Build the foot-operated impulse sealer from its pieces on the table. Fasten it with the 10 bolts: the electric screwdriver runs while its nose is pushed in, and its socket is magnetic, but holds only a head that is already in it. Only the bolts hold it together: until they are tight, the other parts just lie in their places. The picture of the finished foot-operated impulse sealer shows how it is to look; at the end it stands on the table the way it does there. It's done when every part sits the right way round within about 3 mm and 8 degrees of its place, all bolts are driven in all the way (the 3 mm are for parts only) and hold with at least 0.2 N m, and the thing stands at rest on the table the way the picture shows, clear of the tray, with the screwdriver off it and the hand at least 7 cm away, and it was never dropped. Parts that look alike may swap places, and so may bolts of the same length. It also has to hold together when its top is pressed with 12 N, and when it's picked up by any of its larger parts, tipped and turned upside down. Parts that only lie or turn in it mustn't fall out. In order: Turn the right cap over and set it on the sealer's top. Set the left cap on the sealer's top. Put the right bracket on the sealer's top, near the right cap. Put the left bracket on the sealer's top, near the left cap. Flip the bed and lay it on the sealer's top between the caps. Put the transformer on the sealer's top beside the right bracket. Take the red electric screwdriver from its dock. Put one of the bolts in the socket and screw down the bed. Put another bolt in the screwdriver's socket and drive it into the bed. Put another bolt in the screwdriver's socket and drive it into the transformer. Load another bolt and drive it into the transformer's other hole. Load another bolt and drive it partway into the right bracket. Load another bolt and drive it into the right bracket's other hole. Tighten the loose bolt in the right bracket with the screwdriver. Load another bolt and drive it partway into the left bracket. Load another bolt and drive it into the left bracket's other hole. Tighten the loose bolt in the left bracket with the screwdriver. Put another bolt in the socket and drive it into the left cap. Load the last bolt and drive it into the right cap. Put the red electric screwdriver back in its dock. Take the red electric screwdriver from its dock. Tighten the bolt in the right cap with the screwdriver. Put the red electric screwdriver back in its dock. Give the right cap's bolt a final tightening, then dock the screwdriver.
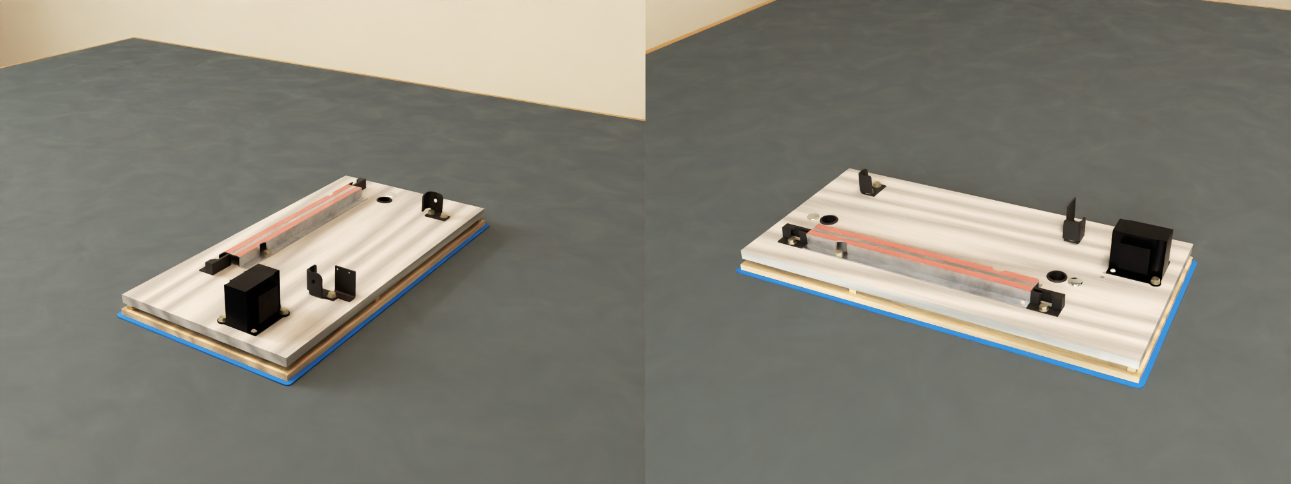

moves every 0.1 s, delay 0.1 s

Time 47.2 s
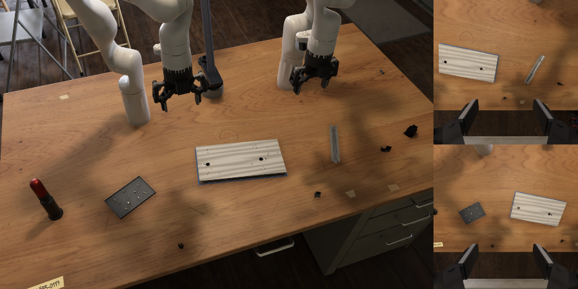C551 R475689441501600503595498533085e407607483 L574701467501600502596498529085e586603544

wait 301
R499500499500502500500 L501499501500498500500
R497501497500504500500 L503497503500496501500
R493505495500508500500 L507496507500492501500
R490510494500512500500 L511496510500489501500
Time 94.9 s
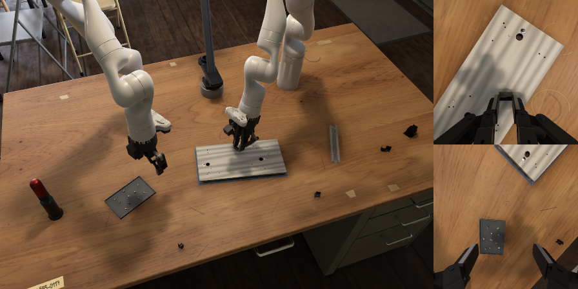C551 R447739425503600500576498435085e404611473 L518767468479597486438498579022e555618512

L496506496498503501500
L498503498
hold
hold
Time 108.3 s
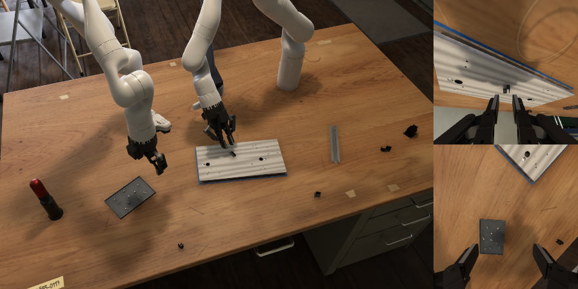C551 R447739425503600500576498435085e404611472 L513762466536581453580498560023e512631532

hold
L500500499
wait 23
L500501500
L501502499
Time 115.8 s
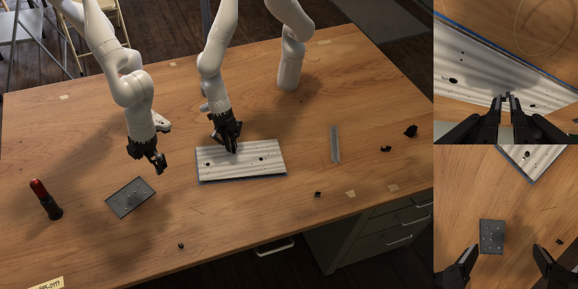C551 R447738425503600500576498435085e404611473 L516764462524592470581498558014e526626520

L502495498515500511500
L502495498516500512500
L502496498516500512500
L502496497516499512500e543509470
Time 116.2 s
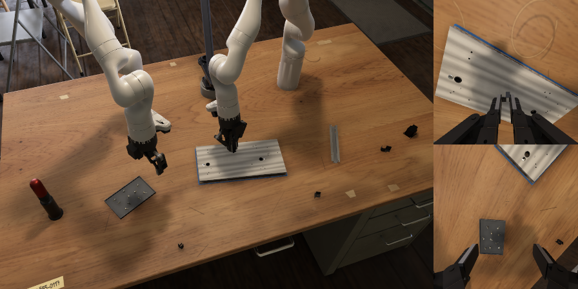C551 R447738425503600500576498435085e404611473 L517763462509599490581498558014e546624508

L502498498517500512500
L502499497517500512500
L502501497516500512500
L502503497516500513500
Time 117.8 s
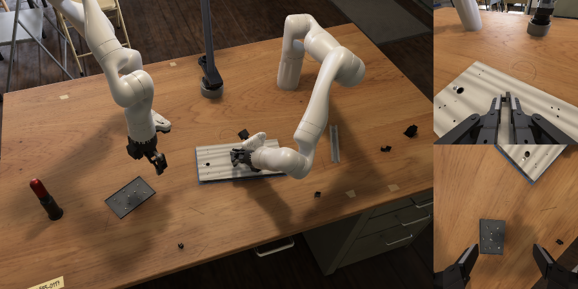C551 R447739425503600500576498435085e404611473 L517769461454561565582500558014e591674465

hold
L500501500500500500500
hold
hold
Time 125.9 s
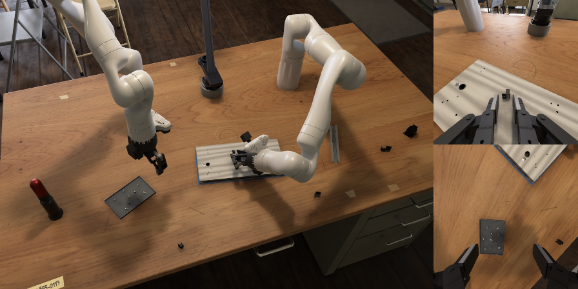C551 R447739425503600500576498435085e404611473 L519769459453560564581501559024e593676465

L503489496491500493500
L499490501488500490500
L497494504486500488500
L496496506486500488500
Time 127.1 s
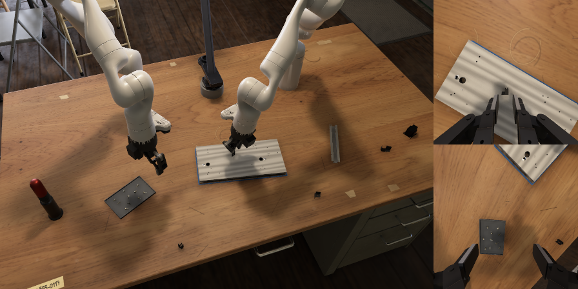C551 R447739425503600500576498435085e404611472 L518762461488598518581499559024e570632491

L495500508484500488500
L495500508485500488500
L495501507485500488500
L495501507485500488500
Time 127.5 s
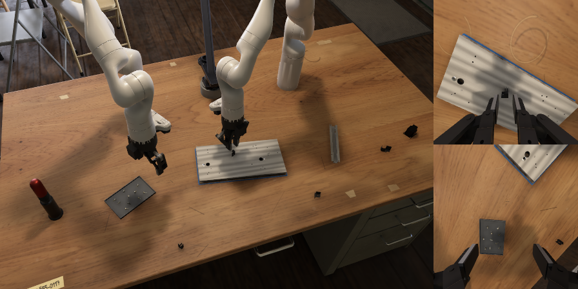C551 R447739425503600500576498435085e404611472 L516762464505600496580498560024e553624504

L495502507486500488500
L495502506485500488490
L495503507485500487500
L495504507485500488500
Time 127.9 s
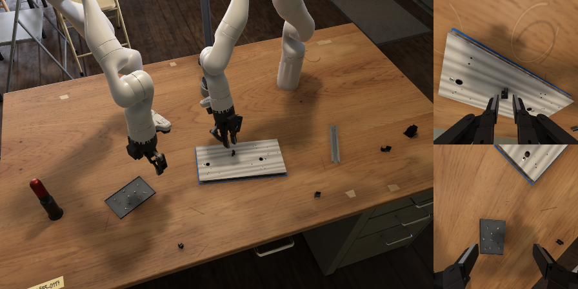C551 R447739425503600500576498435085e404611472 L515762466521595475580498560024e534623517

L496504505486500489500e453516531
L498504503488500490500
L498503501491500493500
L499502500494500495500
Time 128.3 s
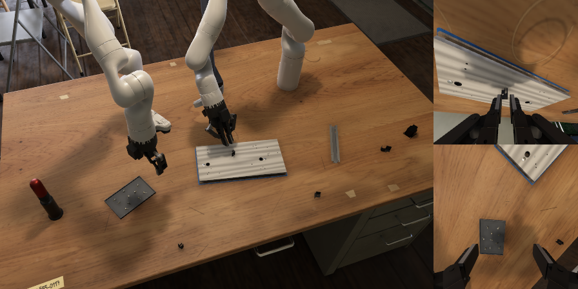C551 R447739425503600500576498435085e404611472 L513762468534584458580498560014e516628529

hold
hold
hold
hold
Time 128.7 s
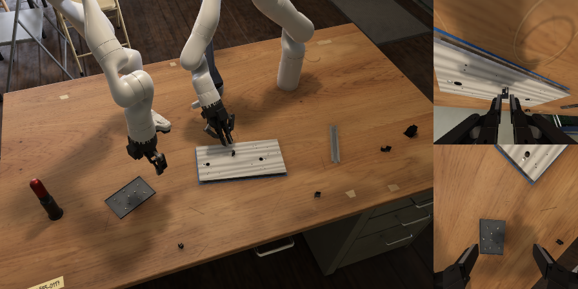C551 R447739425503600500576498435085e404611473 L513762468537580453580498560014e512631532

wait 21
L501502500
L502503499
L503505498
L503506496
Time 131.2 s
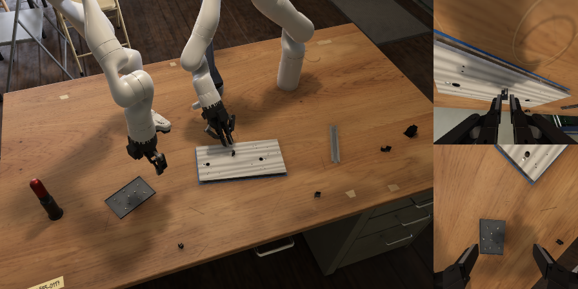C551 R447739425503600500576498435085e404611473 L513763468538580453580498560014e512631532

L504509496
L504509495
L504508495
L503507495
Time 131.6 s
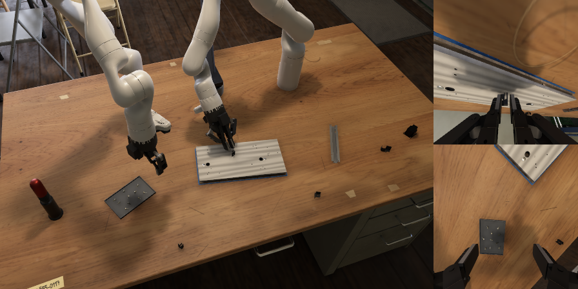C551 R447739425503600500576498435085e404611473 L515767466538580453580498560014e510633530

L502505497
L502502499
L501501500
hold
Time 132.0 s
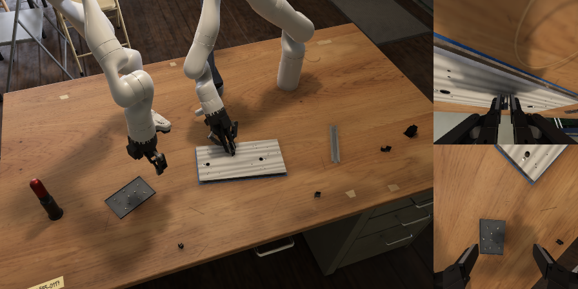C551 R447739425503600500576498435085e404611473 L516769465538580453580498560014e509635529

hold
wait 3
L500500500500500501486
hold
L500499499500500500500
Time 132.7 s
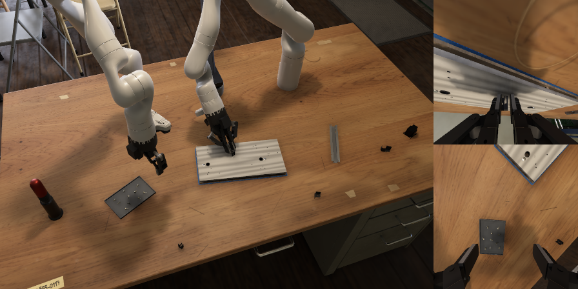C551 R447739425503600500576498435085e404611473 L516769465537580453580498560014e509635529

hold
L500500500
hold
hold
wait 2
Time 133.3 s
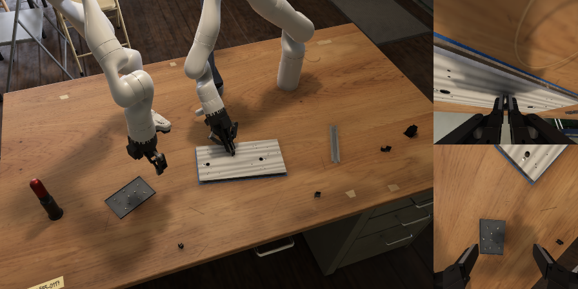C551 R447739425503600500576498435085e404611473 L516769465537580453580498560006e509635529

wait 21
L500499500
L500498500
L500495500501500500500
L501493500503498500500
L501490498506496501500
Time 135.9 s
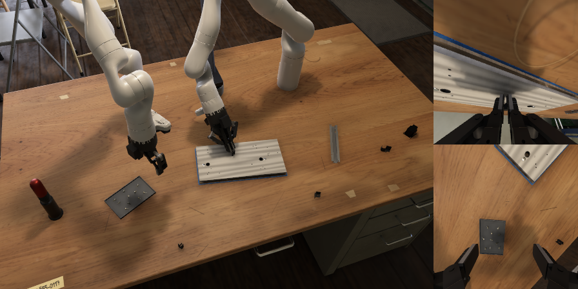C551 R447739425503600500576498435085e404611473 L516768465537581454580498560006e510634529

L502490497509494501500
L504489496512492502500
L506491495514490504500
L508492493516489505500
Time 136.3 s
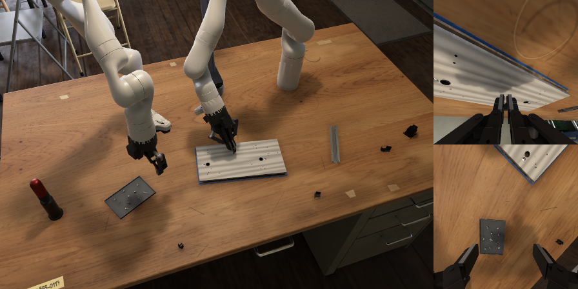C551 R447738425503600500576498435085e404611473 L517764465539586467575492566006e519631521

L510495493516489506500
L510496493515489507500
L510497493514490508500
R501499498 L511497493514490509500
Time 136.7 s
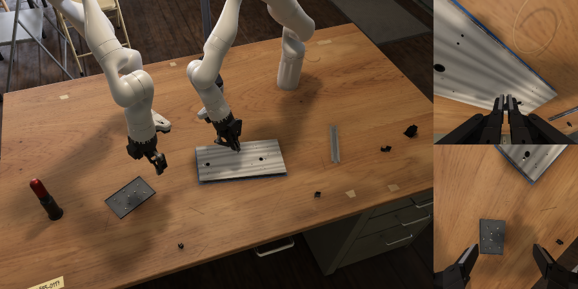C551 R447738425503600500576498435085e404611473 L520761463535593492565482574006e532631508

R504496495498500501500 L512498493513489510500
R509494490496500503500 L512498492512488511500
R516495484493499506500 L512499493511488512500
R521500477492499507460 L513500493510489512500
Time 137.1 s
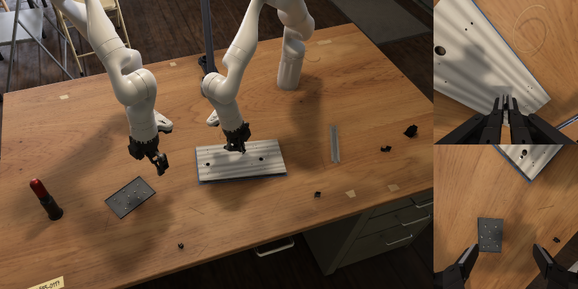C551 R449737423501600497576497435085e406611473 L525761460521597514556476579006e545633496

R526507471490499508460 L512500494509489513500
R528514467489499509460 L512500494508488513500
R530519465488498510460 L513500493507488514500
R528524464488498510460 L512501494506488514500
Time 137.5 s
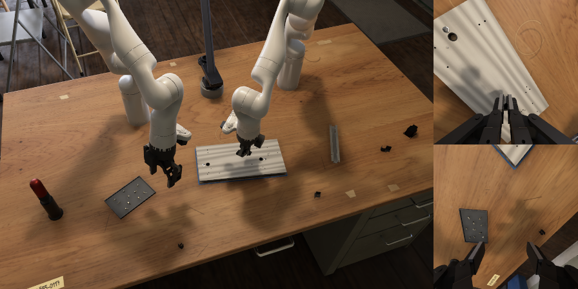C551 R459740411490598484577498436058e419614463 L529761458500596529547475585006e561635489

R528528464488499509469 L512502494504488515500
R526531466488499509500 L512503496503488515500e540503497
R523532468488498509500 L513503495502487515500
R518530471489498509500 L513502494501487514500
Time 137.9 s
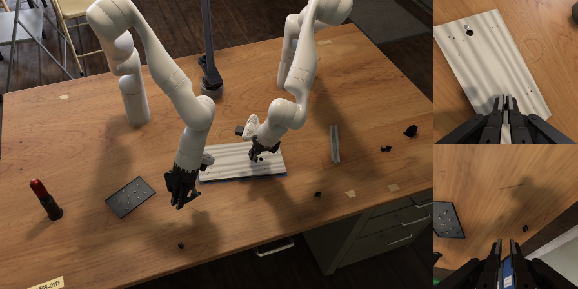C551 R470751395477592469578499437014e440625450 L533762457475591533537477590006e578637485

R513528475490499507500 L513503494500487514500
R510524479491499506500 L512503496499487514500
R505520483493499505500 L512504497498487514500
R503514488496499503500 L512504496497487514500
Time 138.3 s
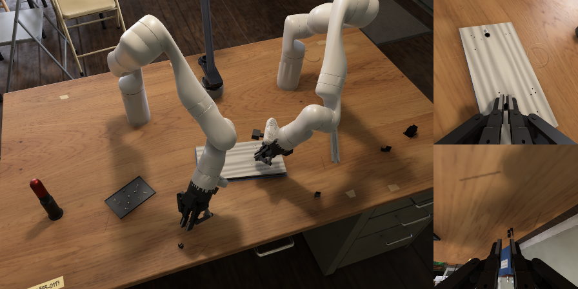C551 R476763384467584457579499438014e458637444 L537763455451583527523483596006e596639485

R500509492497499502500 L511505497496487514500
R500506496 L510505497495486513500
L509506497495486512500
L508507498495486511500
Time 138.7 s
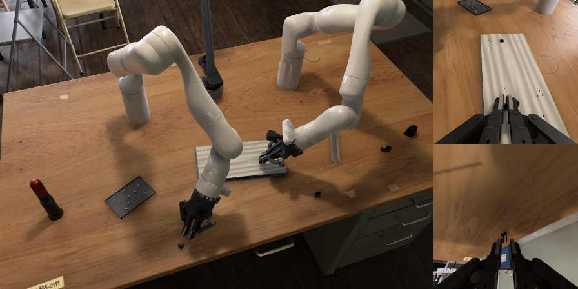C551 R477767380464581453579500439014e463642442 L541765453432572511506491599006e617644489

L507508499494488510500
L506507500495490508500
L504505501497493505500
L502503501498496503500
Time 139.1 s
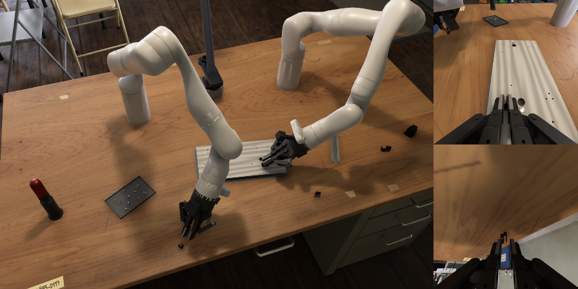C551 R477768380465581453579500439014e463642442 L543769452422562493490498599006e637653495

L500501500
hold
L499500500500500500500
hold
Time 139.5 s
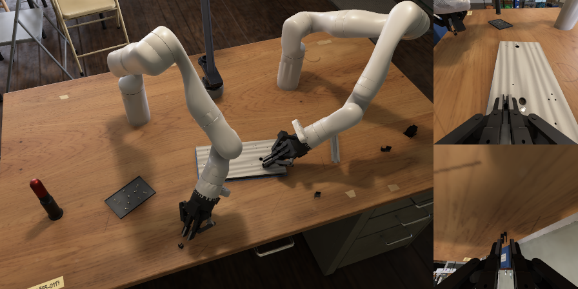C551 R477768380465581453580500439014e463642442 L543769452420560489486499599006e641657496

hold
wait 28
L500501499499500500500
L500502499498499500500
L500503499497499500500
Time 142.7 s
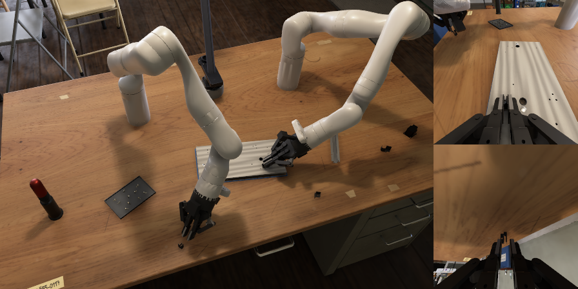C551 R477768380465581453579500439014e463642442 L543770452421560489486500599006e642657496

L500502499497499500500
L500502500
L500503501
hold
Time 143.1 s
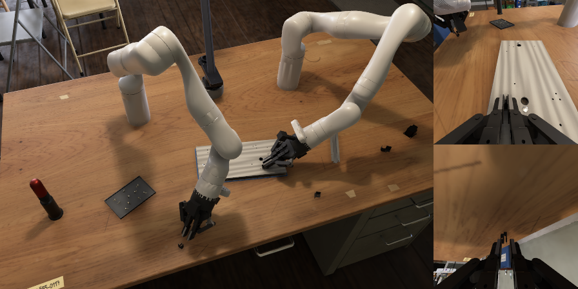C551 R477768380465581453579500439014e463642442 L543771451421559486485503599006e644659497

L500502500
L500503500
hold
L500500500500500500500
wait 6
L500500500500500500514
L500500500500500500508
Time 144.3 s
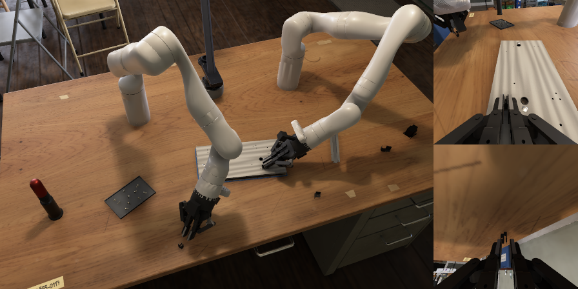C551 R477768380465581453579500439014e463642442 L543771451420559486485503599006e645660497

hold
hold
hold
hold
